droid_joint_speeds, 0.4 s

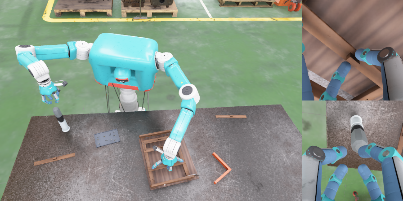R joints 92 72 -60 103 107 -104 77, 443 -293 271, 0 0 -100, 92 -39 0, 26, tips 0 -20 123, 20 0 123, 0 20 123, -20 0 123. L joints 89 53 -100 56 -70 72 -139, 599 374 48, 0 0 -100, -92 -39 0, 14, tips 0 14 122, 82 0 119, 0 -13 122, -87 0 116. Torso joints 353. Base. Camera 1057 310 1105, -65 -7 -76, -16 99 4

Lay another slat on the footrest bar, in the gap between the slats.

[0.00, 0.00, 0.00, 0.00, 0.00, 0.00, 0.00, 0.79, 0.000, 0.000, 0.000, 0.000, 0.000, 0.000, 0.000, 0.000, 0.000, 0.000, 0.000, 0.000, 0.01, 0.01, 0.00, 0.01, 0.00, 0.01, 0.00, 0.84, 0.000, 0.003, 0.001, 0.019, 0.000, -0.015, 0.000, -0.003, 0.002, -0.011, 0.000, -0.010, 0.000, 0.000, 0.000, 0.000]
